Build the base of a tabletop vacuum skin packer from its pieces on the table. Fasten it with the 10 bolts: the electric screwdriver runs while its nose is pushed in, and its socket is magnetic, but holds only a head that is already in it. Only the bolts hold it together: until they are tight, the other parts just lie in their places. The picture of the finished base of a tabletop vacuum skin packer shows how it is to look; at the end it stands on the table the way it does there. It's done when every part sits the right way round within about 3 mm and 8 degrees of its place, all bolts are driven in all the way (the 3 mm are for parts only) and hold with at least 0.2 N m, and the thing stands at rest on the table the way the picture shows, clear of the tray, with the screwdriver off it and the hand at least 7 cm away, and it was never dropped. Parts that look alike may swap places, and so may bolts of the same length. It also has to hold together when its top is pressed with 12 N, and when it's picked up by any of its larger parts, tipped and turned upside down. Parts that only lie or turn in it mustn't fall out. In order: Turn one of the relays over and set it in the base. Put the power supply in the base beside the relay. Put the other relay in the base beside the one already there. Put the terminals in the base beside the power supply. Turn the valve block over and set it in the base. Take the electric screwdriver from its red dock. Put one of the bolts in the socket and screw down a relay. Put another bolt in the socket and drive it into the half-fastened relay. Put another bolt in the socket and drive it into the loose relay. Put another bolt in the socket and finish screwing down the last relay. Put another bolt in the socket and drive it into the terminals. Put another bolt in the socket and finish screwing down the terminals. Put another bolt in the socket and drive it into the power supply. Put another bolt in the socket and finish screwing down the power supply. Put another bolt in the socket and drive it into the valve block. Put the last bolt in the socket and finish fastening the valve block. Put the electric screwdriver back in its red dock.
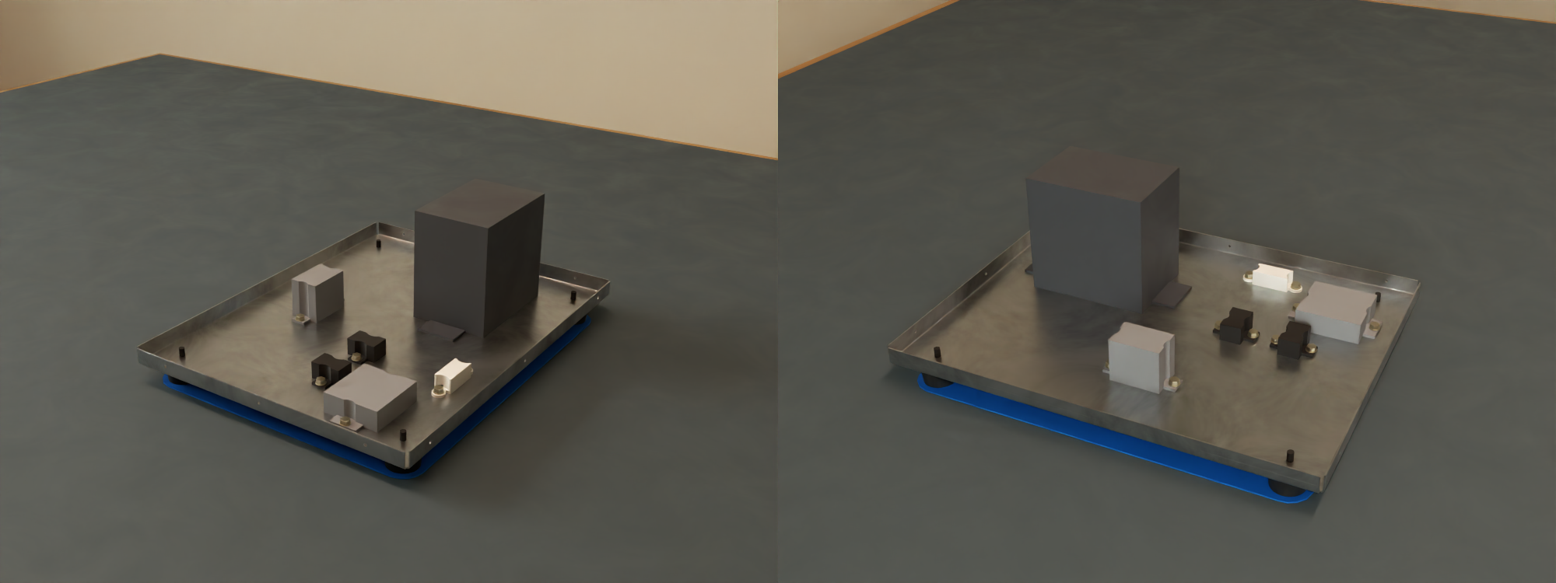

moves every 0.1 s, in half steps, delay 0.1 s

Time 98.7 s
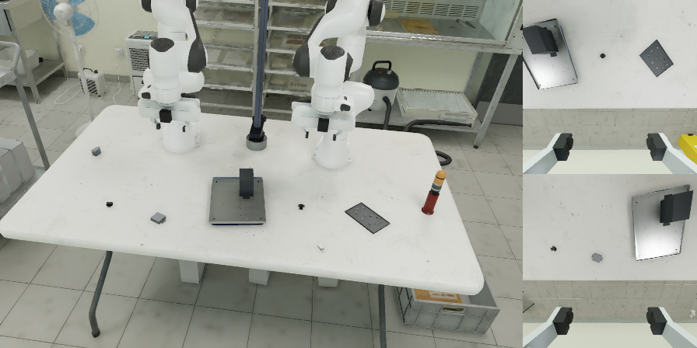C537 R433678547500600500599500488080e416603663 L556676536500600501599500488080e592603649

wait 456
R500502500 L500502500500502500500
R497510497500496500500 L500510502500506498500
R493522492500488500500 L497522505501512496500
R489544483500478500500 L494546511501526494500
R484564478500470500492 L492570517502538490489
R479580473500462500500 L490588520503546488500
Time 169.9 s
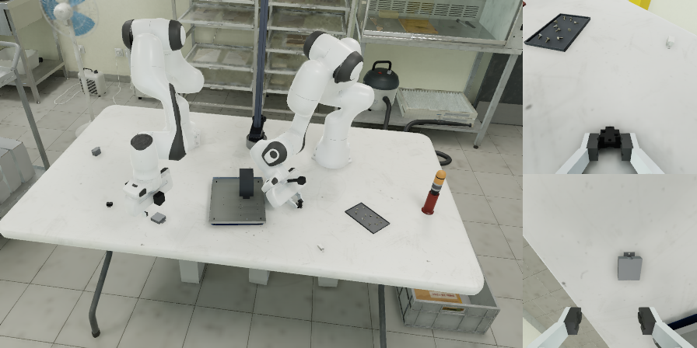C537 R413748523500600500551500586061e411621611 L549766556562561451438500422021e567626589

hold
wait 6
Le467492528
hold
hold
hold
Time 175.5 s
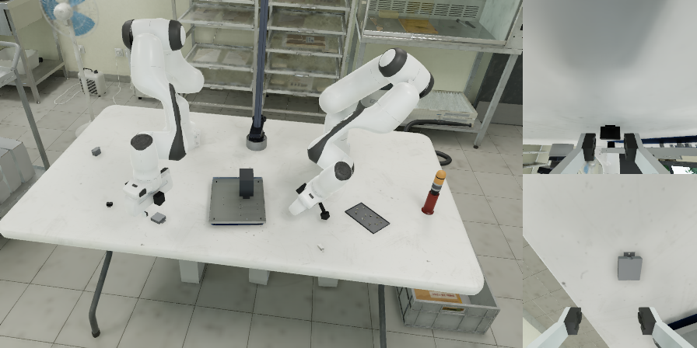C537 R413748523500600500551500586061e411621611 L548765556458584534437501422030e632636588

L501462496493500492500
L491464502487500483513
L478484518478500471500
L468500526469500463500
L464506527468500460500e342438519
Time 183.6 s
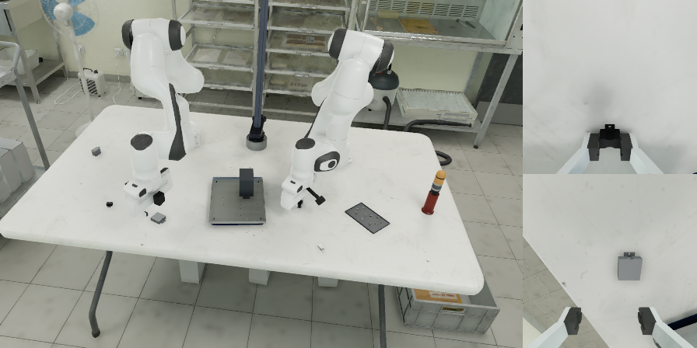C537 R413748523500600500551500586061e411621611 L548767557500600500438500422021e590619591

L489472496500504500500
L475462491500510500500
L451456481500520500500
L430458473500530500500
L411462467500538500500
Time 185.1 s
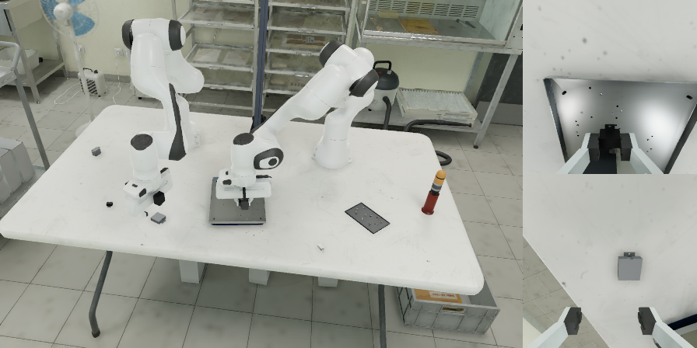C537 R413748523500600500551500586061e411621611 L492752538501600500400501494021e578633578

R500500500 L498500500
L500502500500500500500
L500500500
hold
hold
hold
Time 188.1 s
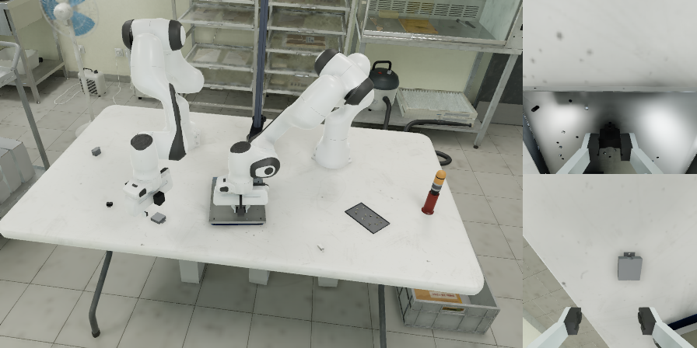C537 R413748523500600500551500586061e411621611 L491762539500600500400500494021e575638575

hold
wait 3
L500502500
L500506500
L500508500
L500508500
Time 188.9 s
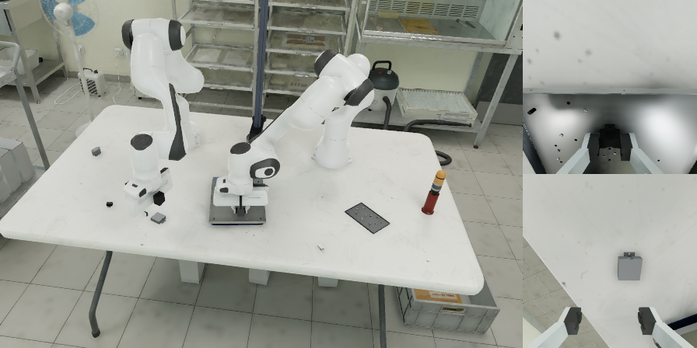C537 R413748523500600500551500586061e411621611 L491763539500600500400500494021e575639574

hold
L502506502
hold
hold
hold
L502508502
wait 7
Le484494509
hold
hold
hold
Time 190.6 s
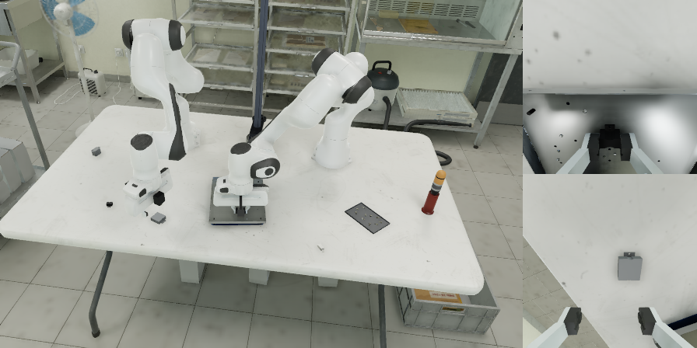C537 R413748523500600500551500586061e411621611 L491763539500600500400500495021e573637576

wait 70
R513514505 L502506502
R530534515 L502504502502500500514
R542548521 L502502502502500498505
R543546519
R530530513
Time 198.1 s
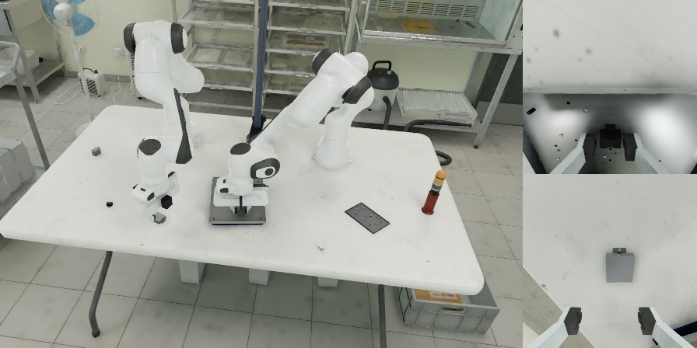C537 R420755526500600500551500586061e412623608 L491763539501600501400501495026e574638576

R513514505
L500498498
R500500500 L500494498
L500484500
L500474500
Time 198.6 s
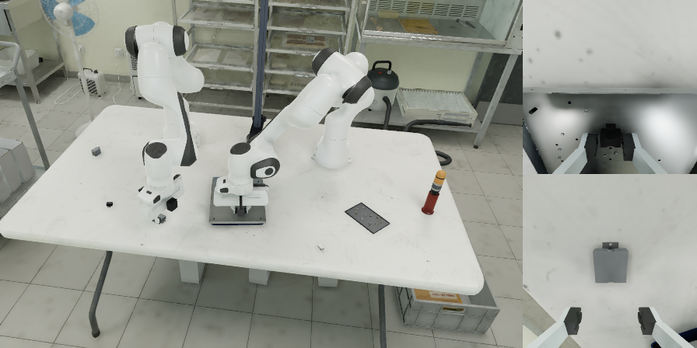C537 R422758527500600500551500586061e414624607 L491761539501600501400501494026e574637576

L509462496
L522454490500498500500
L543458481500494500500
R500500500 L559468472500490500503
L580482460500486500500
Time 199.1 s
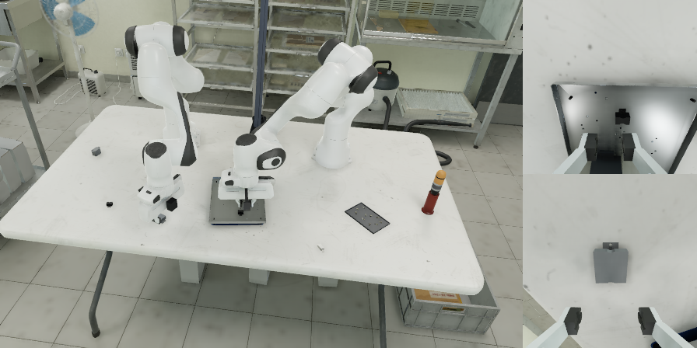C537 R422758527500600500551500586061e414624607 L500751535501600500400501491028e581629581

L591490456502486500505
L598494453502484500500
L596494453500484500500
L596492453500486498500
L596492453502486498500
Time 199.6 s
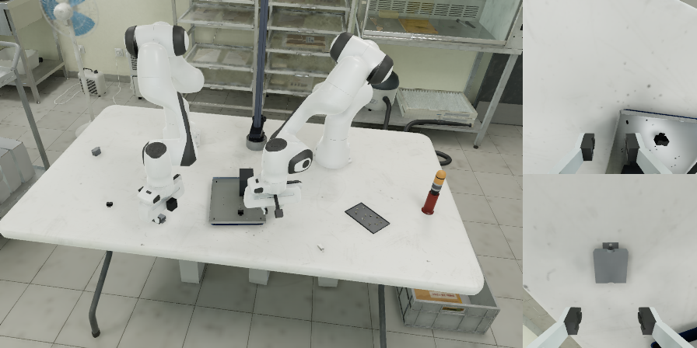C537 R422758527500600500551500586061e414624607 L525749523500600501403500477033e592624585

L596490453500486500500
L597492455500484500504
L597492455500484498500
L596492455500486498500
L596492453500486500497
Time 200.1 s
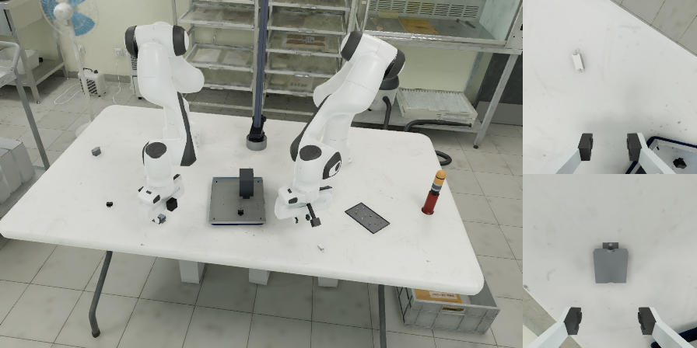C537 R422758527500600500551500586061e414624607 L551746511501600501407501464037e601623587

L594492453500486500500
L587494457500486500507
L573494463500488498500
L554496475500490498500
L532496484
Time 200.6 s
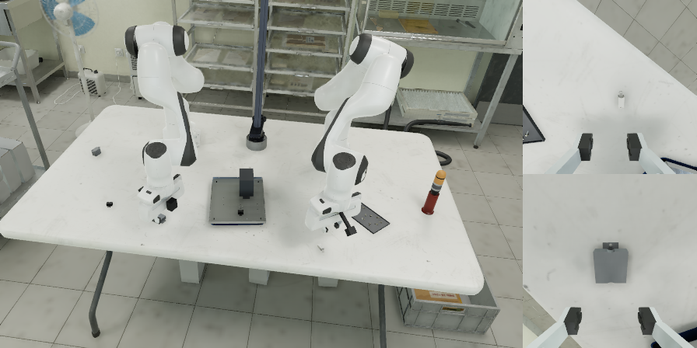C537 R422758527500600500551500586061e414624607 L572745501500600502412501453034e608624588

L516500493498498500500
hold
hold
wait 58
R500500502500500500493
R493504505
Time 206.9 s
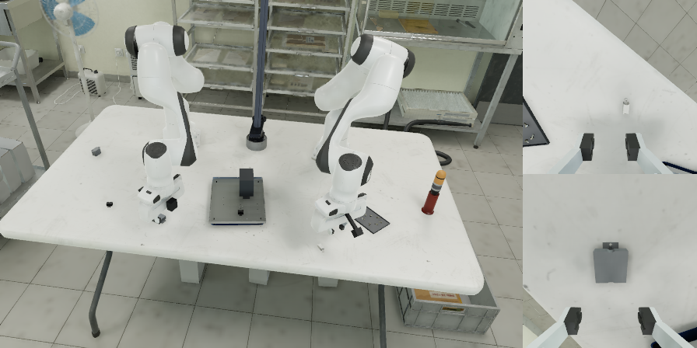C537 R422758527500600500551500586061e414624607 L574745500501600501412501452034e609624588

R483508511500500500491
R470514518
R462520523
R465524521
R474526517
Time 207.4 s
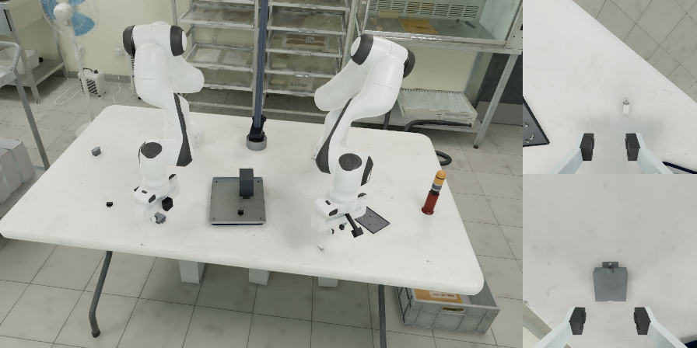C537 R416762531500600500551500586052e411625606 L574745500501600501412501452034e609624588

R486522509
R495518505
R498512500
R498508500500500500460
R500502500500500500460
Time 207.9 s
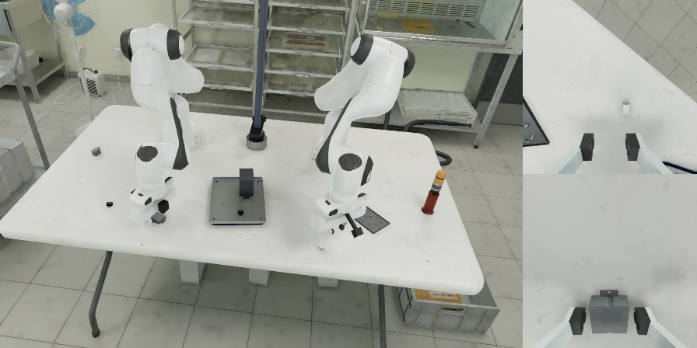C537 R413767533500600500551500586052e410627604 L574745500501600501412501452034e609624588

R500500500500500500460
R500500500500500500460
R500500500500500500490
R500500500500500500490
R500500500500500500490
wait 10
Re485500501
hold
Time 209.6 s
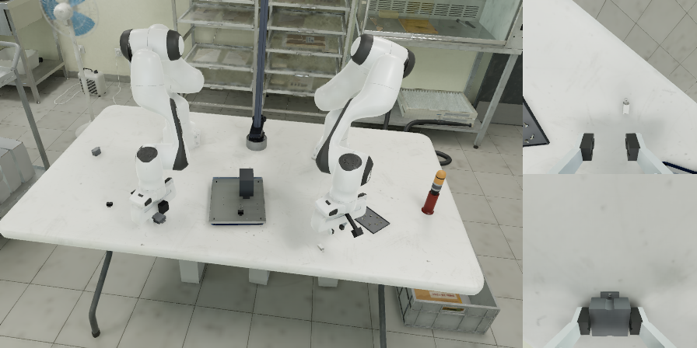C537 R413767533500600500551500586038e409627604 L574745500501600501412501452034e609624588

hold
hold
hold
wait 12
R500498500
R502494500
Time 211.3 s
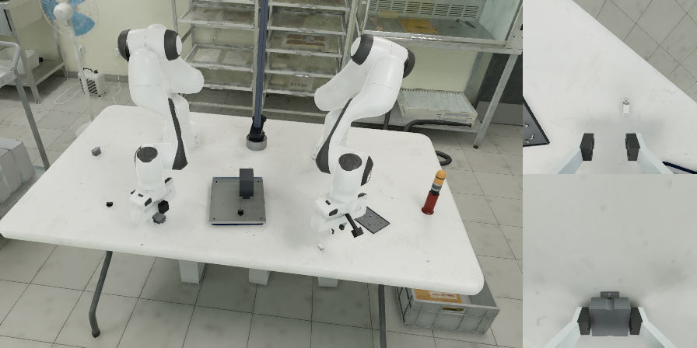C537 R413767533500600500551500586038e408627604 L574745500501600501412501452034e609624588

R506484501500496500500
R512474501500492500500
R529466500500480500500
R551464501500466500500
R569464501500452500500
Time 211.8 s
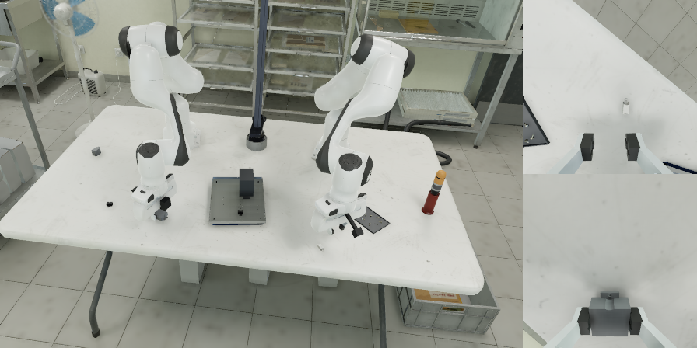C537 R418761533500600500541500591038e409623608 L574745500501600501412501452034e609624588

R584466502502442500500
R592472501502438500500
R596476500500438500500
R594484502500438498500
R591488503500436498500
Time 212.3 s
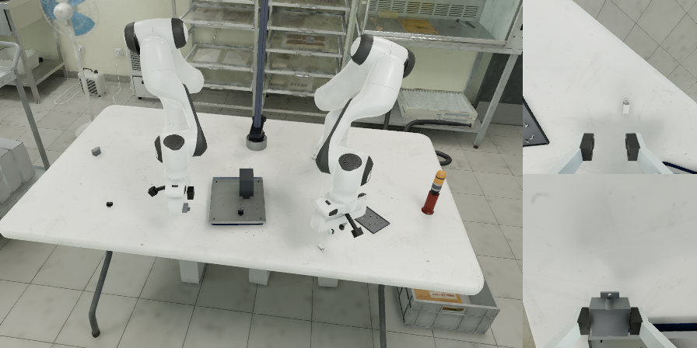C537 R441753533499600500486500599038e414621611 L574745500501600501412501452034e609624588

R587492504500436498500
R587494504500436498500
R589500505500436500500
R595502504500436500500
R596502502498438498500
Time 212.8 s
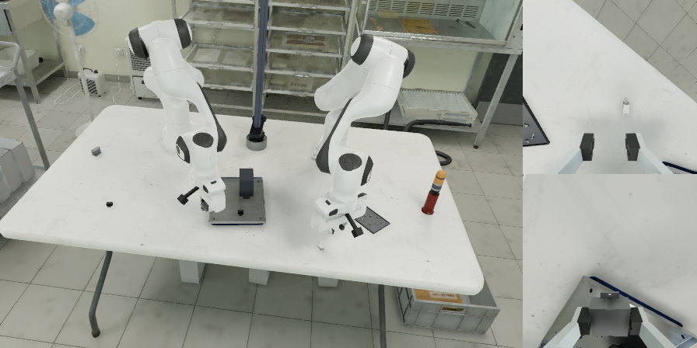C537 R465752535499600500431499572038e419624607 L574745500501600501412501452034e609624588

R594502502498438498500
R594502502500438500500
R596500502500438500500
R588500500500442498500
R574500499498448498500
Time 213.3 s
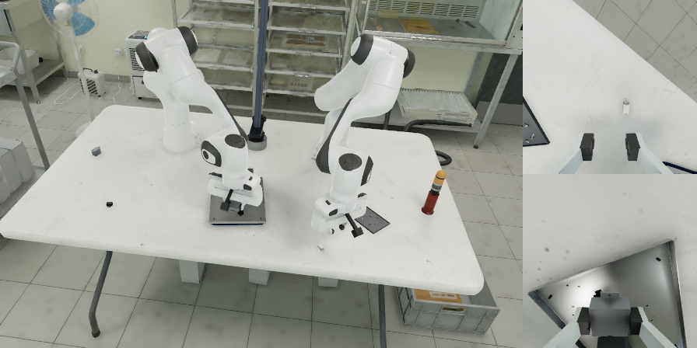C537 R491752535499600500402499521038e425632600 L574745500501600501412501452034e608624588

R555500500498462498500
R535500499500476500500
R516500499500488500500
hold
hold
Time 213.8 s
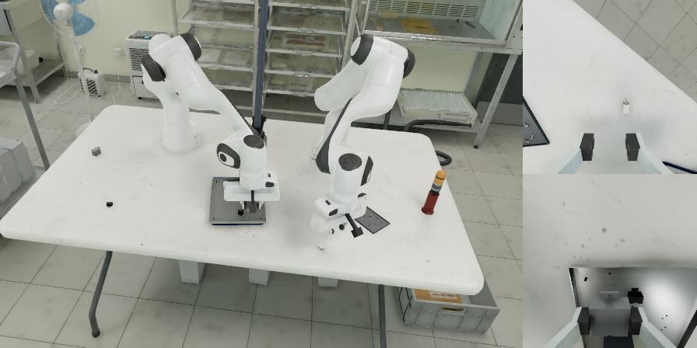C537 R502752535500600500400500494038e427635598 L574745500501600501412501452034e609624588

hold
hold
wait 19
R500504500
R500514500
R498524500
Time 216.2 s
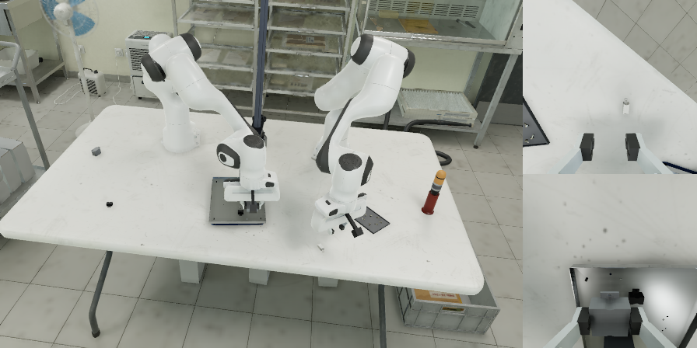C537 R502753535500600500400500495038e427636598 L574745500501600501412501452034e609624588

R498532498
R500532498
R502526500
R500518500498502500500
R500512500
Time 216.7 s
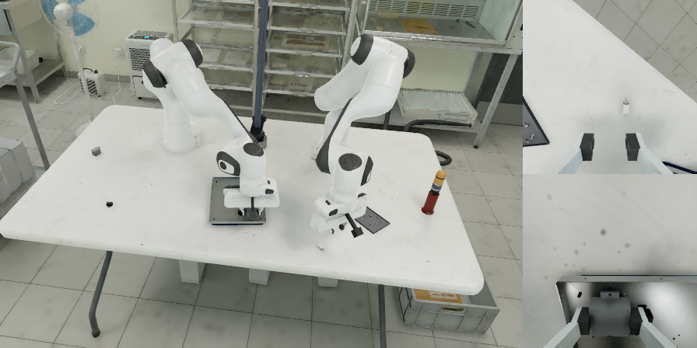C537 R501761534500600500400500495038e429640595 L574745500501600501412501452034e609624588

R500508502500500500500
hold
hold
R500500500
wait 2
R500502500
R500504500
R500506500
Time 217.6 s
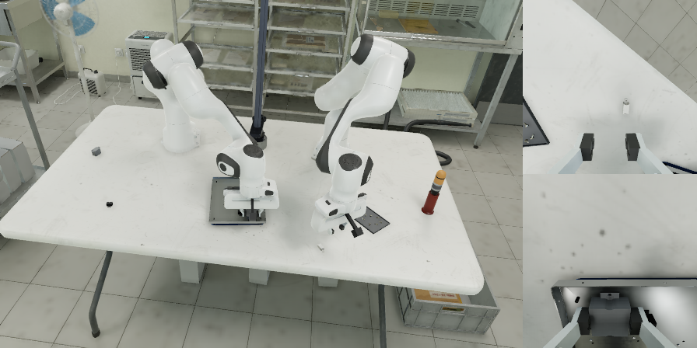C537 R501762535500600500400500495038e429641594 L574745500501600501412501452034e609624588

R500508500
hold
hold
R500504500
R498504502
R498506502
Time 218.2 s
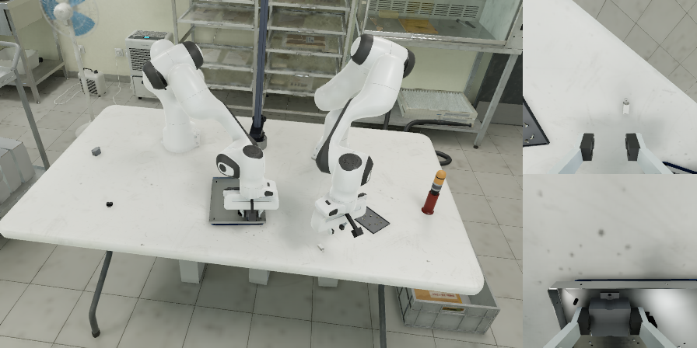C537 R501762535500600500400500495038e429641594 L574745500501600501412501452034e609624588

hold
hold
hold
R500508502502500500500
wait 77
L495502505
R498504502 L478510516
R498504502500500500515 L464516523
R498504502500500500506 L462518527
L469516522
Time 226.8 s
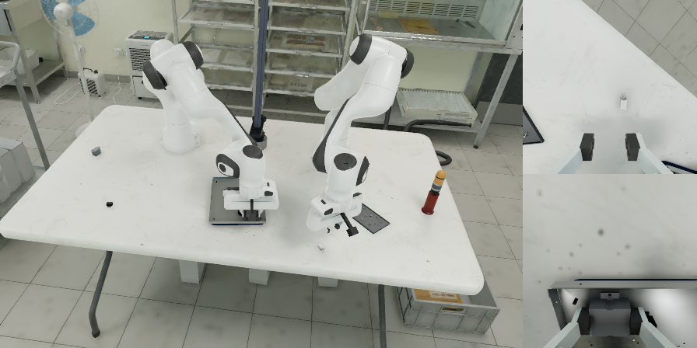C537 R501762535500600500400500495038e429641594 L570747503501600501412501452034e607624587

hold
R500496498
R502494500
R502488500
R500476500
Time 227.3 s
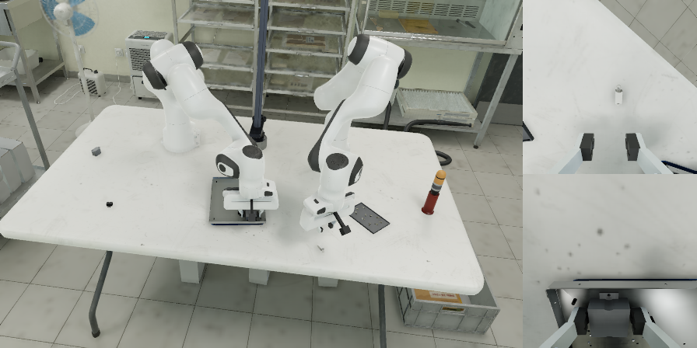C537 R501762535500600500400500495044e428641595 L566749505501600501412501452034e606624587

R494464501
R483458504
R461462508
R434476511 L498500500
R411492516
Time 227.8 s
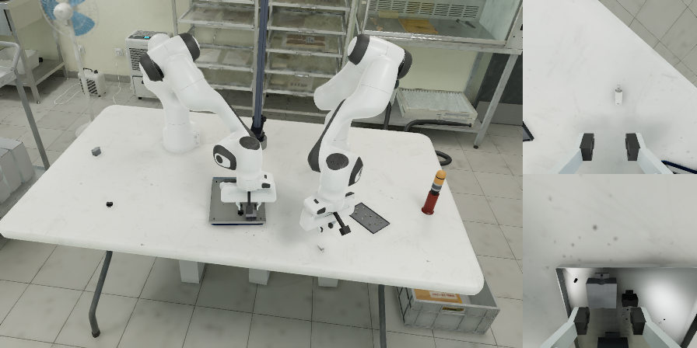C537 R495753536500600499400500495044e423632600 L566749505501600501412501452034e606624587

R396502519
R391504520
R391506520
R393506520
R393506520
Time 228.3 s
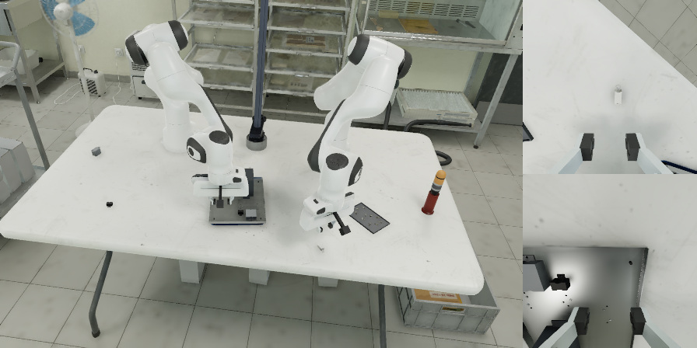C537 R467753541500600499400500495044e411623608 L566749505501600501412501452034e606624587

R391506520
R391506520 L502500500
R391506520
R394506518
R392508516
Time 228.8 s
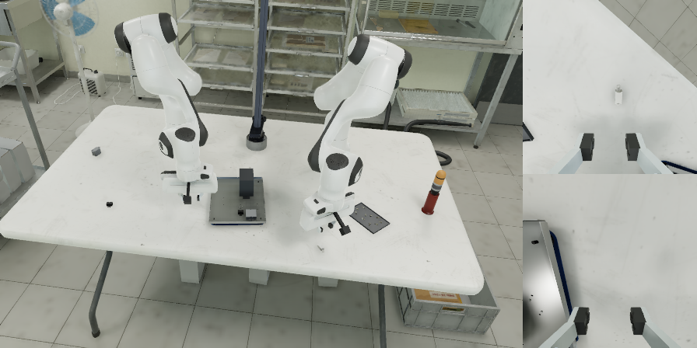C537 R441754546500600500400500495044e403619614 L566749505501600501412501452034e606624587

R391510511
R390510507
R392506508
R392502510
R393502512
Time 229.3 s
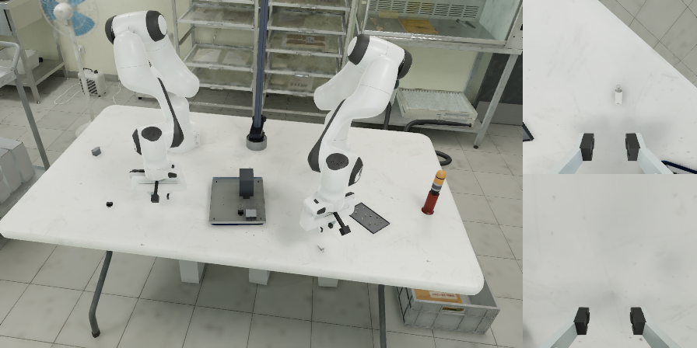C537 R409756550500600500400500495044e391618621 L566749505501600501412501452034e606624587

R394504516
R395504523
R394506528
R397506531
R403508530
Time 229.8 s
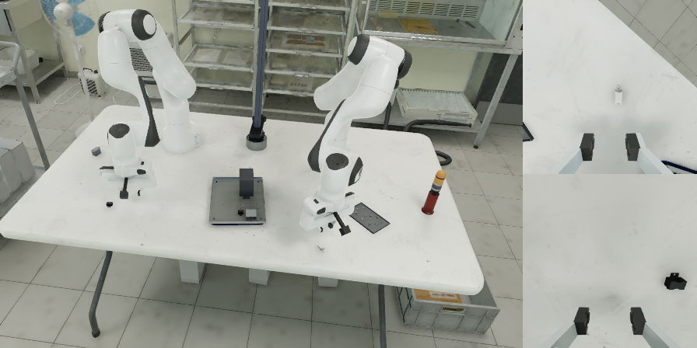C537 R380758555500600500400500495044e381618627 L566749505501600501412501452034e606624587

R410506528
R426504523
R454502515
R478500508
R491500502
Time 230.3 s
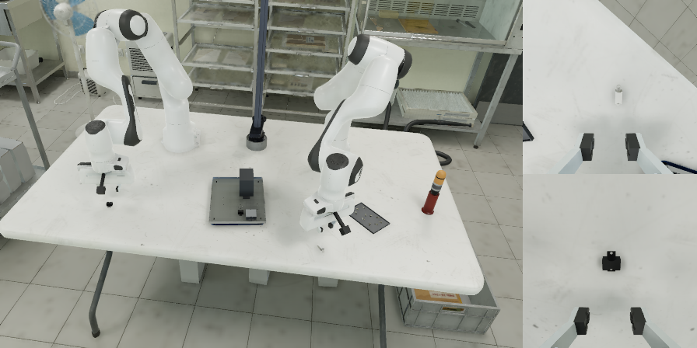C537 R362759561500600500400500495044e376619630 L566749505501600501412501452034e606624587

hold
hold
hold
L500500500
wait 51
R500500498500500500493
R502502490
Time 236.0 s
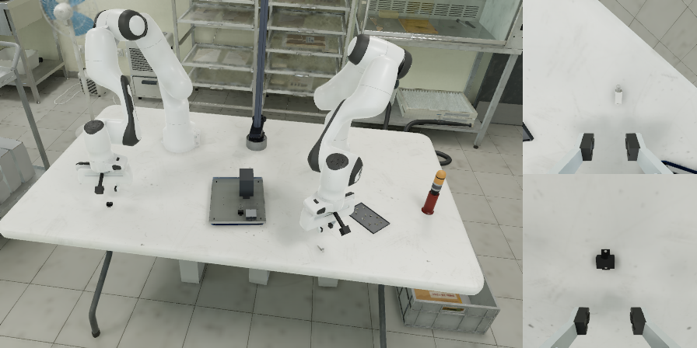C537 R361759562500600500400500495044e375619630 L566749505501600501412501452034e606624587

R503506478500500500490
R506512464
R508516455
R507520459
R506522471
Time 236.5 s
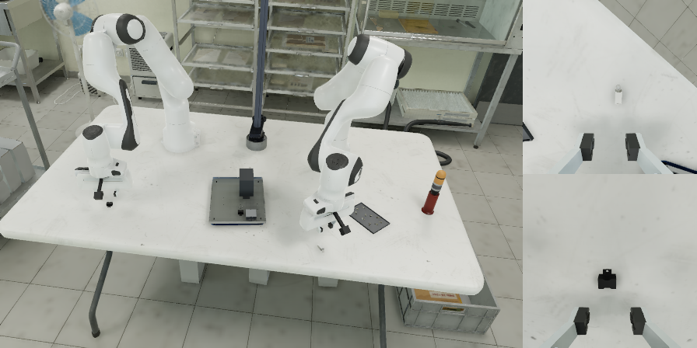C537 R362762553500600500400500495038e373624625 L566749505501600501412501452034e606624587

R503522486
R501518494
R500512498
R500506500500500502466
hold
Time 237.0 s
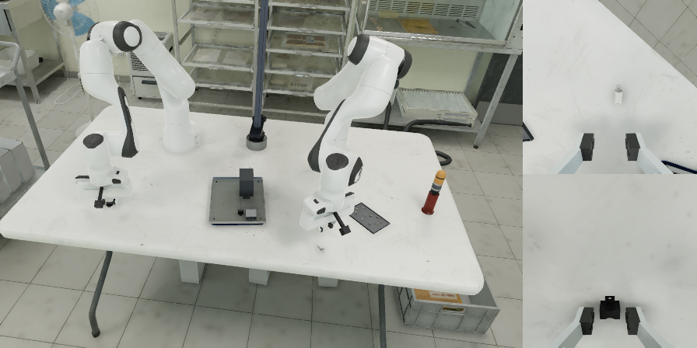C537 R363766550500600500400500495027e371627621 L566749505501600501412501452034e606624587

hold
R500500500
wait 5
Re488504508
hold
hold
